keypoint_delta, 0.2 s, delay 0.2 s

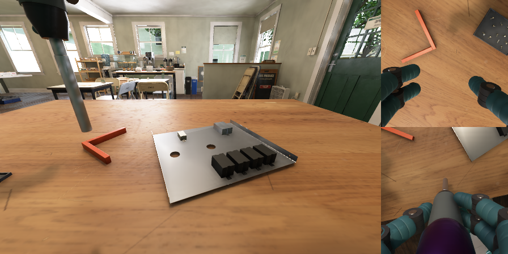R -128 -69 151, 0 100 1, 98 1 -18, 20, tips 0 -20 145, 12 18 146, -12 18 147. L -328 -71 308, 0 100 0, -87 0 -50, 54, tips 0 36 146, 12 -35 147, -12 -35 147. Base. Head 0 24. Camera 220, 0 41 91, 100 0 0

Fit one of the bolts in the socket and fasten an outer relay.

R499499500515500497485500502t500531484i500478490m500473487 L499500500500500500500500500t500500500i500500500m500500500 B500500500 E500500
